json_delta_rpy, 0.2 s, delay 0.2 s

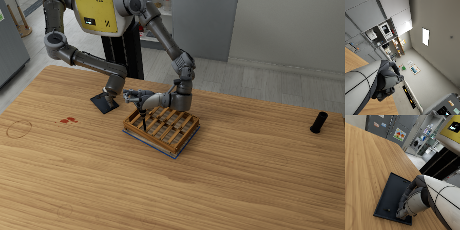R 452 162 767, 4 -3 -100, -75 -66 -1, 0, tips 19 44 122, 20 56 123, 7 49 68, -11 47 60. L 609 363 1057, -30 -94 16, -95 29 -11, 0, tips 25 -82 120, 25 -85 102, 5 -35 63, -13 -33 58. Base. Camera 1395 764 1816, -66 -18 -73, -25 97 -1

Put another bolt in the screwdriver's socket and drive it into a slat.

{"right": {"position": {"x": 18.4, "y": -7.7, "z": 5.2}, "rotation": {"roll": -1.0, "pitch": -9.0, "yaw": -3.9}}, "left": {"position": {"x": -3.0, "y": -27.6, "z": 18.9}, "rotation": {"roll": 0.7, "pitch": 0.0, "yaw": -2.0}}}
